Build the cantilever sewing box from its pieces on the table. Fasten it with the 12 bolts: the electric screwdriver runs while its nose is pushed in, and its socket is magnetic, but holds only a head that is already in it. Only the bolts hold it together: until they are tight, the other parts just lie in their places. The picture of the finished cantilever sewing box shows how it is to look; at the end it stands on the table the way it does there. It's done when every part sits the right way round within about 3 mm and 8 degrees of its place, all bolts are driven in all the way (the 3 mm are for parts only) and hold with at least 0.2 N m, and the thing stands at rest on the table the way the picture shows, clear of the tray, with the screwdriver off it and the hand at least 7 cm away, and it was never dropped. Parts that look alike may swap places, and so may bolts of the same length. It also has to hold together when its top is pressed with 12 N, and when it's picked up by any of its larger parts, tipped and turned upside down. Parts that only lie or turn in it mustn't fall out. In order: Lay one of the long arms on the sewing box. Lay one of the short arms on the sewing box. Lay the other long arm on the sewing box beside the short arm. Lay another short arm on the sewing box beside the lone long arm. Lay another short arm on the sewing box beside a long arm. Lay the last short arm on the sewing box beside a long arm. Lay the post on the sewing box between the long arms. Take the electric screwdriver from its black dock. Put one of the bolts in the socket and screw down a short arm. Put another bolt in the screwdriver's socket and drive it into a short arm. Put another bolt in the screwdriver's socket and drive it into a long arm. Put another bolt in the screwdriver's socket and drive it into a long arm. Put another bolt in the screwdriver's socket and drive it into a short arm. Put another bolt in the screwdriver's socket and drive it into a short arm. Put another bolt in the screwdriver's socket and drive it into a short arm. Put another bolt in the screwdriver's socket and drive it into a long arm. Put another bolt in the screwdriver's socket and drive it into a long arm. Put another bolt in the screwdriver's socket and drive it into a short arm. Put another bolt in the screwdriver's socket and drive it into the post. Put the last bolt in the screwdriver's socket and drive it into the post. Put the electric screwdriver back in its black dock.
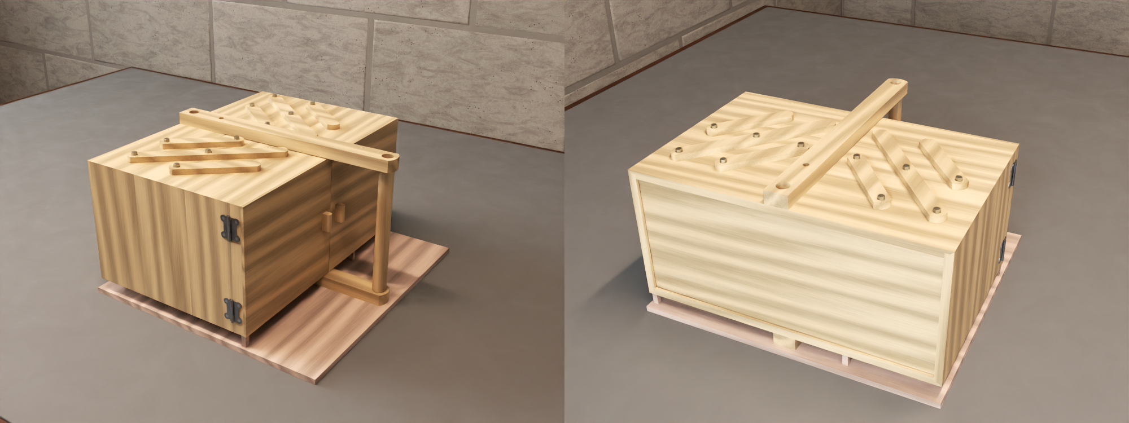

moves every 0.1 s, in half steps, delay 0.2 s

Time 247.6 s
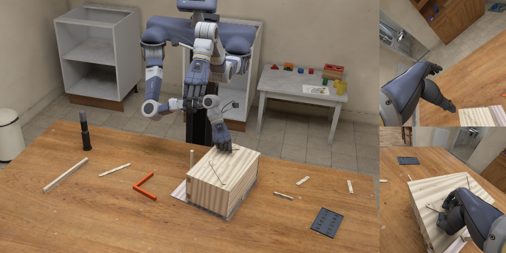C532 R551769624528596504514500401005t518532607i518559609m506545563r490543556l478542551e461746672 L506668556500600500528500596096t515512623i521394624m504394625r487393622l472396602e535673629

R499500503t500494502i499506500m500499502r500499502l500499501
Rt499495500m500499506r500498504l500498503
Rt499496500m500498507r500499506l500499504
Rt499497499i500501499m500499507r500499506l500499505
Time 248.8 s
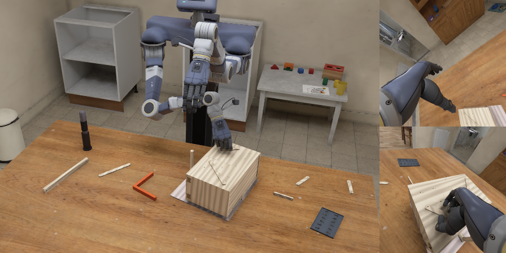C532 R551764624528596504514500401014t517526606i517566607m506543574r490540566l479539559e462744671 L506668556500600500528500596096t515512623i521394624m504394625r487393622l472396602e535673629

R499482503
hold
hold
hold
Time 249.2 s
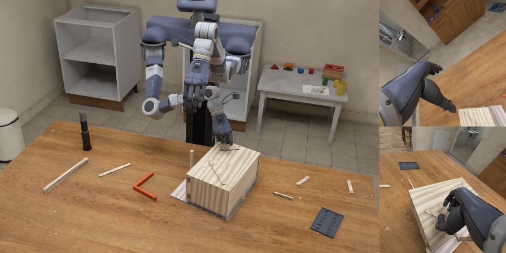C532 R551758624528596504514500401012t517528606i517566607m506543574r490540566l479539560e463741668 L506668556500600500528500596096t515512623i521394624m504394625r487393622l472396602e535673629

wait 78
R495498503
R488496503500498500500
R472492504500496500500
R457488506500496500500
R441486506500494500500
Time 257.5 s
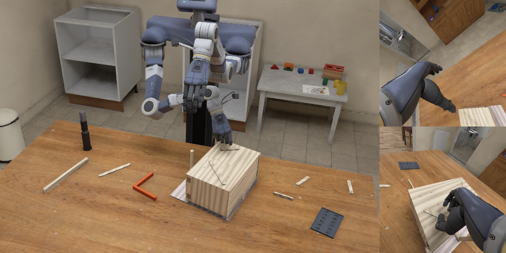C532 R549758624528596504515500401012t517528606i517566607m506543574r490540566l479539560e460742669 L506668556500600500528500596096t515512623i521394624m504394625r487393622l472396602e535673629

R427486505500492500500e441514518
R416492507500492500500
R410498508500492500500
R408502509500490500500
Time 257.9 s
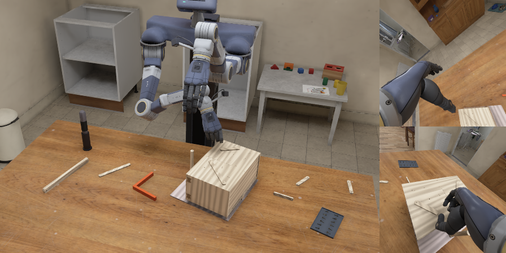C532 R535755625528596505520499402012t517528606i517566607m506543574r490540566l479539560e448746673 L506668556500600500528500596096t515512623i521394624m504394625r487393622l472396602e535673628

R410504508501490502500e441522546
R412508507501492502500
R412512507501492502500
R410514508500492500500
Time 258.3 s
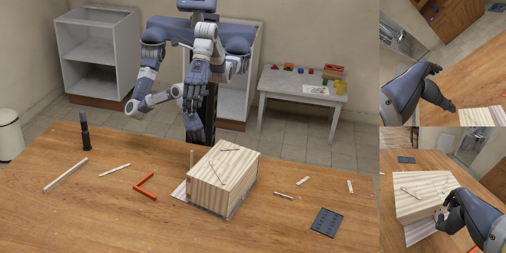C532 R515756627528596507526499404012t517528606i517566607m506543574r490540566l479539560e436751685 L505668556500600500528500596096t515512623i521394624m504394625r487393622l472396602e535673629

R411514510500490500500
R411514510501490502500e468512553
R409516507501492502500
R409518507501492502500
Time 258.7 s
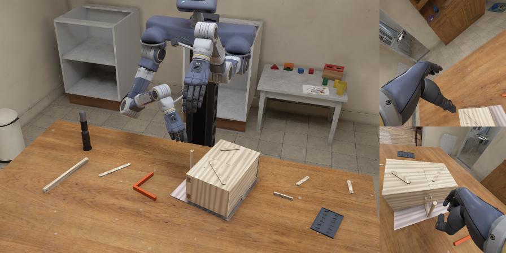C532 R495759629527596508533499406012t517528606i517566607m506543574r490540566l479539560e429756698 L505668556500600500528500596096t515512623i521394624m504394625r487393622l472396602e535673629

R412520507500492500500
R413520506500490500500
R413522506501490502500
R413524506501492502500
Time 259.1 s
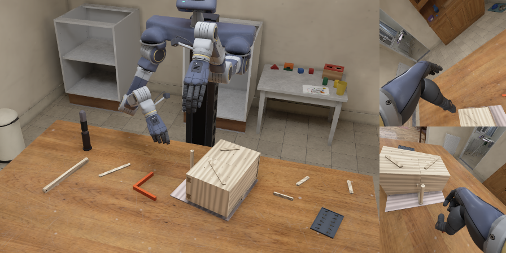C532 R477763630527596510538499407012t517528606i517566607m506543574r490540566l479539560e427758707 L505668556500600500528500596096t515512623i521394624m504394625r487393622l472396602e535673629

R415526505501492502500e479494519
R415526505500492500500
R415528505500490500500
R416530507501490502500
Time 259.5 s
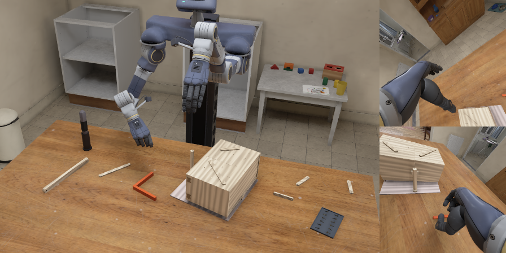C532 R455769631526596512545499411012t517528606i517566607m506543574r490540566l479539560e423758714 L505668556500600500528500596096t515512623i521394624m504394625r487393622l472396602e535673629

R417532509501492502500
R420536509500492500500
R423542507500492500500
R430548506499492503500
